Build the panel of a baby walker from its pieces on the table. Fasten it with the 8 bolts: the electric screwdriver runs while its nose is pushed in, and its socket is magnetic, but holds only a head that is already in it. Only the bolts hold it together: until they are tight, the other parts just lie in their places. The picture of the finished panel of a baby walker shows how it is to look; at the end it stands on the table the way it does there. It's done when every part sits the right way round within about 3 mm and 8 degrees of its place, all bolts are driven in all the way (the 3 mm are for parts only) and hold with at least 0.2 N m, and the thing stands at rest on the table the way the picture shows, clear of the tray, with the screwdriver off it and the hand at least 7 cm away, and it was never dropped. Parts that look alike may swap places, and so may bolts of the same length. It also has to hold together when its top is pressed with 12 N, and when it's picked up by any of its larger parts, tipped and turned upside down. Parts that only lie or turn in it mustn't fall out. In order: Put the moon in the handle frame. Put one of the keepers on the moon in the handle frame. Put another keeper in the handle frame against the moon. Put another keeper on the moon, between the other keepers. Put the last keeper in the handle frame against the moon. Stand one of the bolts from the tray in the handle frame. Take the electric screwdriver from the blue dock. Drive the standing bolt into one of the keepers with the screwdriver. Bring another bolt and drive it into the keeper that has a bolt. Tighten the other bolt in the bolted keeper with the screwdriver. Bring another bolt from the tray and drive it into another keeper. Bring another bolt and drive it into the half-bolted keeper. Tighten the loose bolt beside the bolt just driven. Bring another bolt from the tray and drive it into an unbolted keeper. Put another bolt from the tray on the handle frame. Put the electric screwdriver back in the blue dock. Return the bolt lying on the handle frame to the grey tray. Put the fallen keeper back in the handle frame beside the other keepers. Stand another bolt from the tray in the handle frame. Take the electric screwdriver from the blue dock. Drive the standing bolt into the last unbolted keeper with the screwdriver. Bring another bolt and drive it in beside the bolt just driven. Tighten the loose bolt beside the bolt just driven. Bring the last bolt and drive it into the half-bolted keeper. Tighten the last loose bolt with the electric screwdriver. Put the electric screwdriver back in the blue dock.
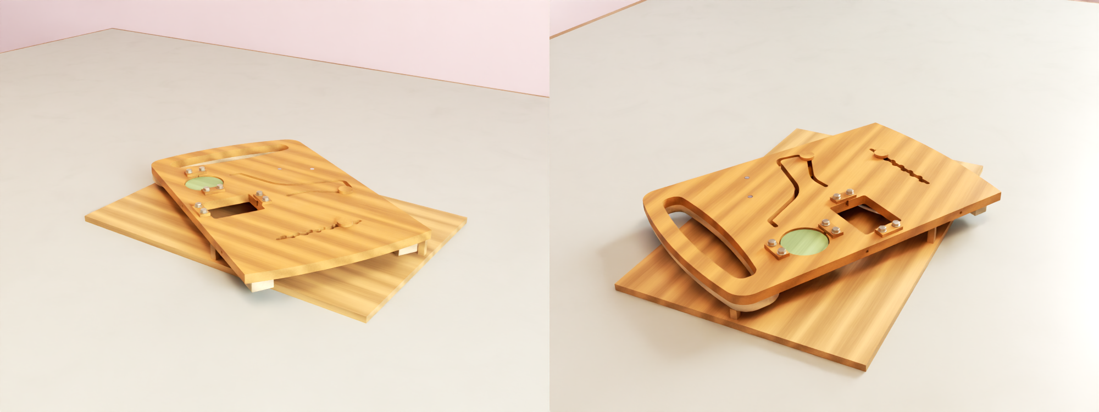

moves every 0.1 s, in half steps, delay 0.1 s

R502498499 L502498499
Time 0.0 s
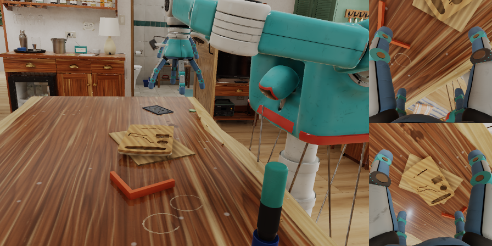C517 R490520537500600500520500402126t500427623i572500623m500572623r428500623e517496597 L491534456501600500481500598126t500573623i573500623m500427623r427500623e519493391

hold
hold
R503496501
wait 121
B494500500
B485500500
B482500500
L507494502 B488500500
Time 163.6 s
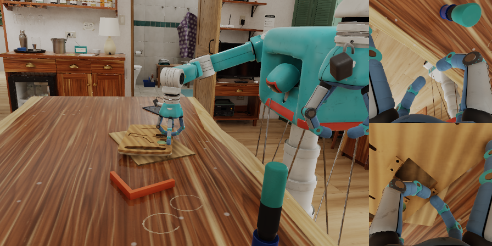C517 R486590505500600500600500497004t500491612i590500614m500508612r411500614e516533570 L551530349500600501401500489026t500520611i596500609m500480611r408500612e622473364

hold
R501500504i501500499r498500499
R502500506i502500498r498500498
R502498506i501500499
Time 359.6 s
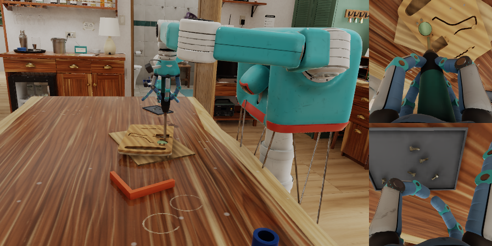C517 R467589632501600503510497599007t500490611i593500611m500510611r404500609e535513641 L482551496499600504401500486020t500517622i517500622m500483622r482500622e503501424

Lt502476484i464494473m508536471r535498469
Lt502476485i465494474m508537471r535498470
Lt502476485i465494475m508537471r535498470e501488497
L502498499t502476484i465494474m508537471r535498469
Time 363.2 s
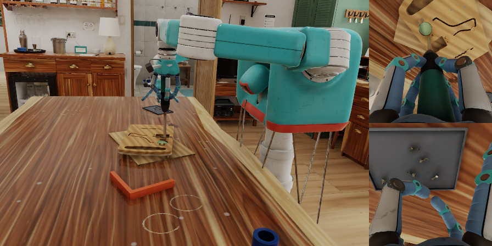C517 R467589632501600503510497599007t500490611i593500611m500510611r404500609e535513641 L481550495499600505402500482020t500517622i517500622m500484622r482500622e503500423

Lt502476484i465494473m508537471r535498469
Lt502476485i465494474m508536471r535498470
Lt502476485i465494474m508536471r535498470
Lt502476485i465494474m508537471r535498470
Lt502476485i465494474m508537471r535498470
Lt502476484i465494473m508537471r535498470
Lt502476484i464494473m508537471r535498469
Lt502476484i465494473m508537471r535498469
Lt502476485i465494474m508537471r535498470
Lt502476485i465494474m508536471r535498470
Lt502476484i465494473m508537471r535498469
Lt502476485i465494474m508537471r535498470
Lt502476485i465494474m508537471r535498470
Lt502476484i465494473m508537471r535498469
Lt502476484i465494473m508537471r535498469
Lt502476484i465494473m508537471r535498469
Lt502476485i465494474m508536472r535498470
Lt502476485i465494474m508536472r535498470
Lt502476485i465494474m508537471r535498470
Lt502476484i465494473m508537470r535498469
Lt502476485i465494474m508537471r535498470
Lt502476485i465494474m508536472r535498470
Lt502476484i465494473m508536471r535498469
Lt502476485i465494474m508537471r535498470
Lt502476485i465494474m508537471r535498470
Lt502476485i465494474m508537471r535498470
Lt502476484i465494473m508537471r535498469
Lt502476484i465494473m508537471r535498469
Lt502476484i465494473m508537471r535498469
Lt502476485i465493474m508536472r535498470
Lt502476485i465493474m508536472r535498470
Lt502476485i465494474m508537471r535498470
Lt502476484i465494473m508537470r535498469
Lt502476485i465494474m508537471r535498470
Lt502476485i465493474m508536472r535498470
Lt502476484i465493473m508536471r535498469
Lt502476485i465494474m508537471r535498470
Lt502476485i465493474m508537471r535498470
Lt502476485i465493474m508537471r535498470
Lt502476484i465493473m508537471r535498470
Lt502476484i465493473m508537471r535498470
Lt502476484i465493473m508537471r535498469
Lt502476485i465493474m508537472r535498470
Lt502476485i465493474m508536472r535498470
Lt502476485i465493474m508537471r535498470
Lt502476484i464493473m508537470r535498469
Lt502476485i464493474m508537471r535498470
Lt502476485i465493474m508536472r535498470
Lt502476484i465493474m508536471r535498470
Lt502476485i465493474m508537471r535498470
Lt502476485i465493474m508537471r535498470
Lt502476485i465493474m508537471r535498470
Lt502476485i465493474m508537471r535498470
Lt502476485i465493474m508537471r535498470
Lt502476485i465493474m508537471r535498470
Lt502476485i465493474m508537471r535498470
Lt502476485i465493474m508537471r535498470
R500498500 Lt502476485i465493474m508537471r535498470
R496504501498496501500 Lt502476485i465493474m508537471r535498470
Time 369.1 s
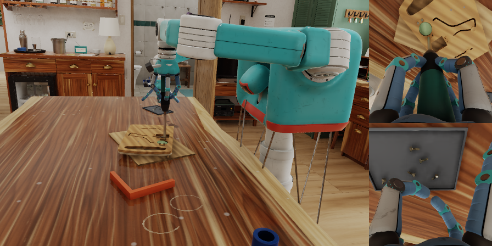C517 R467589632501600503510497599007t500490611i593500611m500510611r404500609e535513641 L481550495499600505402500482020t500517622i517500622m500484622r482500622e503499423

R490514501498494501500 Lt502476485i465493474m508537471r535498470
R485524499498494501500 Lt502476485i465493474m508537471r535498470
R486526496498494501500 Lt502476485i465493474m508537471r535498470
R493520498 Lt502476485i465493474m508537471r535498470
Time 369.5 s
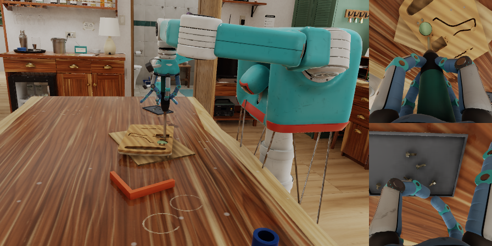C517 R464594631501600501506499600007t500490611i593500611m500510611r404500609e532517639 L481550495499600505402500482020t500517622i517500622m500484622r482500622e503499423

R498514501 Lt502476485i465493474m508537471r535498470
R503510501 Lt502476485i465493474m508537471r535498470
R503504501 Lt502476485i465493474m508537471r535498470
R503502501 Lt502476485i465493474m508537471r535498470
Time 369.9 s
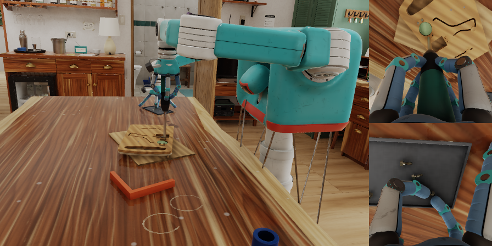C517 R464597631500600501505499600007t500490611i593500611m500510611r404500609e531519639 L481550495499600505402500482020t500517622i517500622m500484622r482500622e503499423

R503502501 Lt502476485i465493474m508537471r535498470
Rm500500501 Lt502476485i465493474m508537471r535498470
Rt500499501 Lt502476485i465493474m508537471r535498470
Rm500501501 Lt502476485i465493474m508537471r535498470
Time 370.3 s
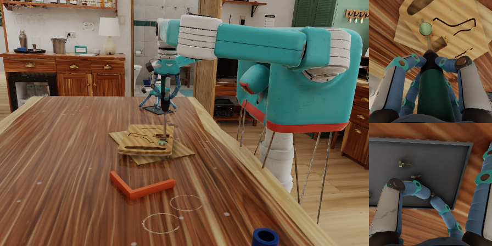C517 R464598631500600501505499600006t500490610i593500611m500510610r404500609e531519639 L481550495499600505402500482020t500517622i517500622m500484622r482500622e503499423

Rt500499502 Lt502476485i465493474m508537471r535498470
Lt502476485i465493474m508537471r535498470
Rm500502502 Lt502476485i465493474m508537471r535498470
Lt502476485i465493474m508537471r535498470
Rt500502501m500498501 Lt502476485i465493474m508537471r535498470
Rt500504501m500496501 Lt502476485i465493474m508537471r535498470
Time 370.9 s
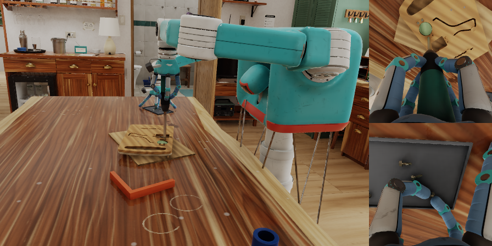C517 R464598631500600501505499600006t500490611i593500611m500510611r404500609e531519639 L481550495499600505402500482020t500517622i517500622m500484622r482500622e503499423

Rm500495500 Lt502476485i465493474m508537471r535498470
Rt500504500m500495500 Lt502476485i465493474m508537471r535498470
Rt500500499m500499500 Lt502476484i465493473m508537471r535498470
Rt500502498i502500498m500497497r501500501 Lt502476485i465493474m508537471r535498470
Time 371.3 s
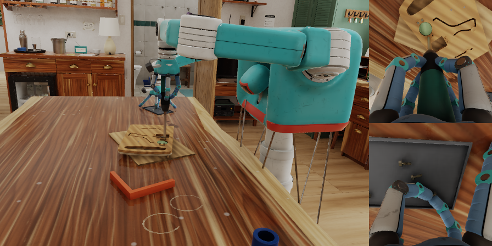C517 R464598632500600501505499600000t500495611i593500611m500506611r404500609e531519639 L481550495499600505402500482020t500517622i517500622m500484622r482500622e503499423

R502502499i499500501m500496497r504500504 Lt502476485i465493474m508537471r535498470
Ri497500503r506500505 Lt502476485i465493474m508537471r535498470
Ri496500503r506500505 Lt502476485i465493474m508537471r535498470
R502498499m500497498r505500504 Lt502476485i465493474m508537471r535498470
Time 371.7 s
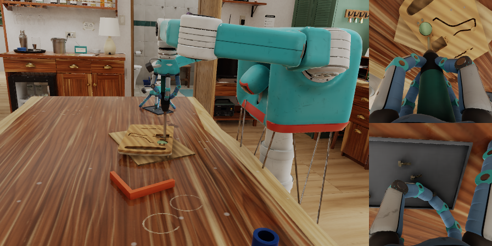C517 R464598632500600501505499600000t500494610i591500613m500506610r409500613e531519639 L481550495499600505402500482020t500517622i517500622m500484622r482500622e503499423

R502490499t500502500m500498499 Lt502476485i465493474m508537471r535498470
R502482499t500501500r501500501 Lt502476484i465493473m508537471r535498470
R501474502498500501500m500499500 Lt502476484i465493473m508537471r535498470
R503474501r498500498 Lt502476485i465493474m508537471r535498470
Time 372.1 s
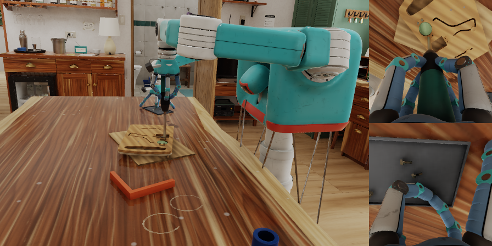C517 R464595632500600501505499600000t500495611i589500615m500506611r411500615e532517639 L481550495499600505402500482020t500517622i517500622m500484622r482500622e503499423

R502480499i500500499r497500498 Lt502476485i465493474m508537471r535498470
R502488499i501500499 Lt502476485i465493474m508537471r535498470
Ri501500499m500498499 Lt502476485i465493474m508537471r535498470
Lt502476485i465493474m508537471r535498470
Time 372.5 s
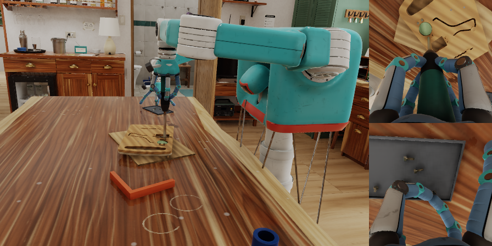C517 R464593632500600500505500600000t500495611i589500614m500506611r410500614e532516640 L481550495499600505402500482020t500517622i517500622m500484622r482500622e503499423

Rr498500498 Lt502476485i465493474m508537471r535498470
Rr498500498 Lt502476484i465493473m508537471r535498470
Lt502476484i465493473m508537471r535498470
Lt502476485i465493474m508537471r535498470
Lt502476485i465493474m508537471r535498470
Lt502476485i465493474m508537471r535498470
Lt502476485i465493474m508537471r535498470
Lt502476485i465493474m508537471r535498470
Lt502476485i465493474m508537471r535498470
Lt502476484i465493473m508537471r535498470
Lt502476484i465493473m508537471r535498470
Lt502476485i465493474m508537471r535498470
Lt502476485i465493474m508537471r535498470
Lt502476485i465493474m508537471r535498470
Lt502476485i465493474m508537471r535498470
R501494497 L502492499t502476485i465493474m508537471r535498470
R503488489500502500500 L502480493500504500500t502476485i465493474m508537471r535498470
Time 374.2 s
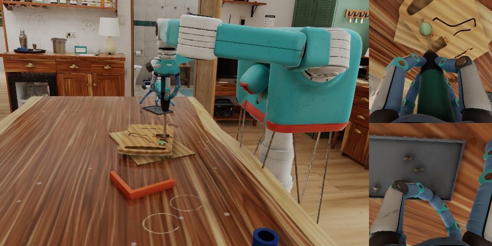C517 R464593632500600500505500600000t500494611i589500614m500506611r411500615e532516640 L481550495499600505402500482020t500517622i517500622m500484622r482500622e503499423

R503478476500504500500 L501466483500508500500t502476485i465493474m508537471r535498470
R504468461500506500500 L498468454t502476485i465493474m508537471r535498470
R503462451500508500500 L495480428500502500500t502476485i465493474m508537471r535498470
R502460442500510500500i501500500 L494488418500502500500t502476485i465493474m508537471r535498470
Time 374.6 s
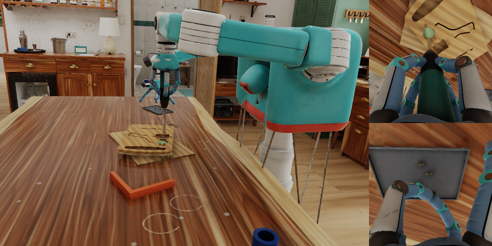C517 R464588625500600500509500600000t500494611i589500614m500506611r411500615e532514640 L481545488499600505401500485020t500517622i517500622m500484622r482500622e504497419

R503464440500510500500 L492490418t502476485i465493474m508537471r535498470
R503472440500512500500 L492492418t502476485i465493474m508537471r535498470
R502476436498514501500i502500499 L491490415t502476485i465493474m508537471r535498470
R504482436498514501500 L491490415t502476485i465493474m508537471r535497470
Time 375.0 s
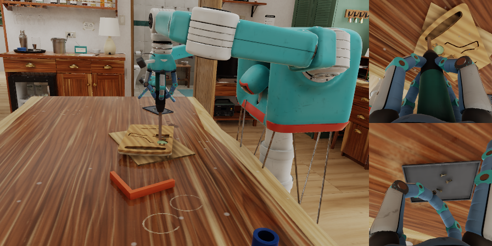C517 R464582610500600500519500598000t500494611i591500613m500506611r411500615e529513638 L478544467499600505401500486020t500517622i517500622m500484622r482500622e510497400

R504488436500514500500 L492488418t502476485i465493474m508537471r535497470
R504492436499514498500 L495488426t502476485i465493474m508537471r535497470
R501494434500514500500 L495490434t502476485i465493474m508537471r535497470
R503496434500516500500 L497492453t502476485i465493474m508537471r535497470
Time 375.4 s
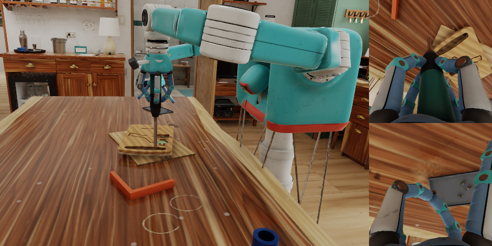C517 R465580598501600500528500596000t500494611i591500613m500506611r411500615e526515636 L476543452499600505401500486020t500517622i517500622m500484622r482500622e515497390

R503496434500516500500 L499492471t502476485i465493474m508537471r535497470
R504496436500516500500 Lt502476485i465493473m508537471r535497470
R504496436500516500500 L501494497t502476485i465493473m508537471r535497470
R503496434500514500500 Lt502476485i465493474m508537471r535497470
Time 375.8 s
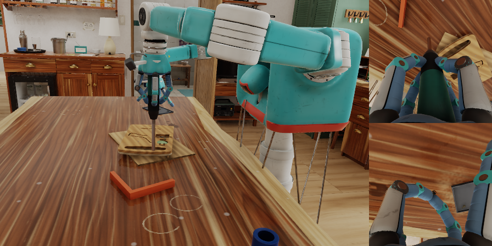C517 R465580581500600501541499591000t500494611i591500613m500506611r411500615e518519630 L476543447499600505401500486020t500517622i517500622m500484622r482500622e518497385

R503496432498514501500 Lt502476485i465493474m508537471r535497470
R503498434500516500500 Lt502476485i465493474m508537471r535497470
R504498436500516500500 Lt502476485i465493473m508537471r535497470
R503498434500516500500 Lt502476485i465493473m508537471r535497470
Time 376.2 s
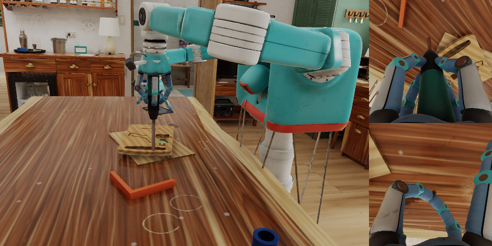C517 R465580566501600500552499586000t500494611i591500613m500506611r411500615e511523622 L476543447499600505401500486020t500517622i517500622m500484622r482500622e518497385

R503496432501514502500 Lt502476485i465493474m508537471r535497470
R503498434500514500500 Lt502476485i465493474m508537471r535497470
R503498434498516501500 Lt502476485i465493474m508537471r535497470
R504496436500516500500 Lt502476485i465493473m508537471r535497470
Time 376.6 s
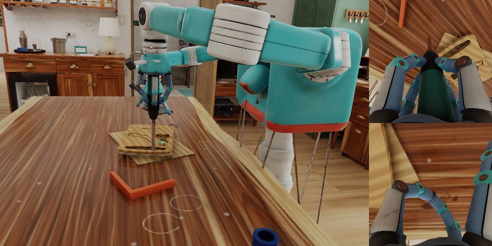C517 R466581551500600500561500579000t500494611i591500613m500506611r411500615e504527613 L476543447499600505401500486020t500517622i517500622m500484622r482500622e518497385

R504494436500516500500 Lt502476485i465493473m508537471r535497470
R503494434500516500500 Lt502476485i465493474m508537471r535497470
R503494432500514500500 Lt502476485i465493474m508537471r535497470
R503496432501514502500 Lt502476484i465493473m508537470r535497470
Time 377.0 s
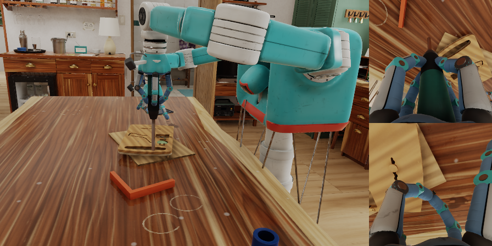C517 R466580539501600500569499572000t500494611i591500613m500506611r411500615e499529604 L476543447499600505401500486020t500517622i517500622m500484622r482500622e518497385

R502498430499516503500 Lt502476485i465493473m508537471r535497470
R503500432498516501500 Lt502476485i465493474m508537471r535497470
R503498434500514500500 Lt502476485i465493474m508537471r535497470
R504500436500514500500 Lt502476484i465493473m508537470r535497470
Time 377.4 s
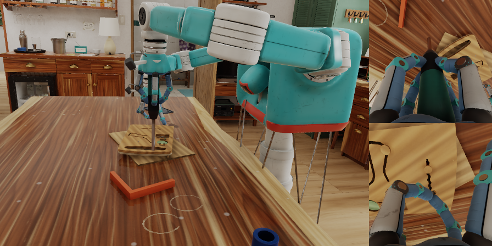C517 R466580523500600500577500564000t500494611i591500613m500506611r411500615e495531591 L476543447499600505401500486020t500517622i517500622m500484622r482500622e518497385

R505502433500514500500 Lt502476485i465493473m508537471r535497470
R506504435500514500500 Lt502476485i465493474m508537471r535497470
R505504437499512503500 Lt502476485i465493474m508537471r535497470
R503508440499510503500 Lt502476484i465493473m508537470r535497470
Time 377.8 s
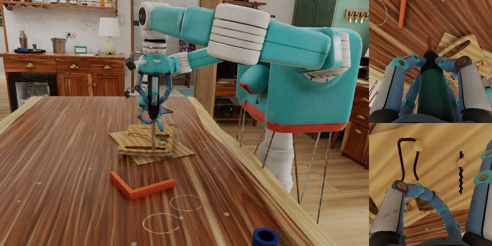C517 R467581509500600500584499555000t500494611i591500613m500506611r411500615e492532578 L476543447499600505401500486020t500517622i517500622m500484622r482500622e518497385

R505512444500508500500 Lt502476484i465493473m508537470r535497470
R505512450500508500500 Lt502476485i465493474m508537471r535497470
R503510459 Lt502476485i465493474m508536471r535497470
R503508470498504501500 Lt502476485i465493474m508537471r535497470
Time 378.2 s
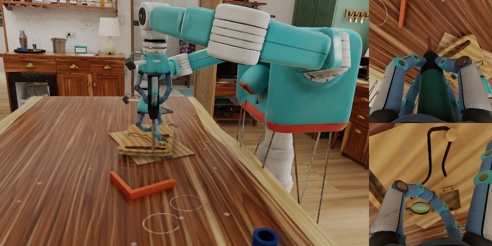C517 R467584497500600501587500550000t500494611i591500613m500506611r411500615e492532566 L476543447499600505401500486020t500517622i517500622m500484622r482500622e518497385

R505504477 Lt502476484i465493473m508537470r535497470
R505502484500502500500 Lt502476484i465493473m508537470r535497470
R503502489 Lt502476485i465493474m508537471r535497470
Lt502476485i465493474m508536471r535497470
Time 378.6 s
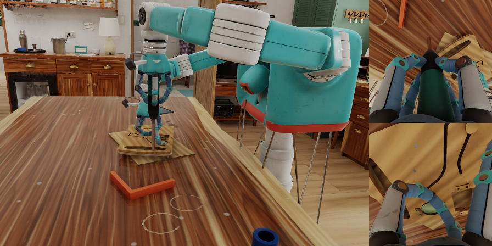C517 R468586492500600500588500548000t500494611i591500613m500506611r411500615e493533560 L476543447499600505401500486020t500517622i517500622m500484622r482500622e518497385

Lt502476485i465493474m508537471r535497470
Lt502476484i465493473m508537470r535497470
Lt502476484i465493473m508537470r535497470
Lt502476485i465493474m508537471r535497470
Lt502476485i465493474m508536471r535497470
Lt502476485i465493473m508537471r535497470
Lt502476484i465493473m508537470r535497470
Lt502476484i465493473m508537470r535497470
Lt502476485i465493474m508537471r535497470
Lt502476485i465493474m508536471r535497470
Lt502476485i465493473m508537471r535497470
Lt502476484i465493473m508537470r535497470
Lt502476484i465493473m508537470r535497470
Lt502476485i465493474m508537471r535497470
Rt500501500 Lt502476485i465493474m508536471r535497470
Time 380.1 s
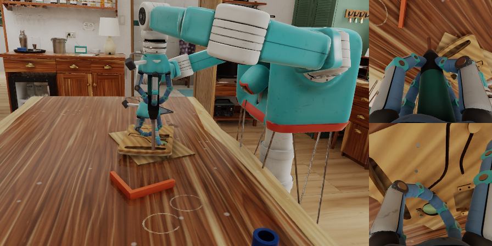C517 R468586492500600500588500548000t500494611i591500613m500506611r411500615e493533560 L476543447499600505401500486020t500517622i517500622m500484622r482500622e518497385

R500502500i502500498 Lt502476485i465493473m508537471r535497470
R500506500m500499499r496500496 Lt502476484i465493473m508537470r535497470
R502508499i503500497r495500496 Lt502476484i465493473m508537470r535497470
R502506499 Lt502476485i465493474m508537471r535497470
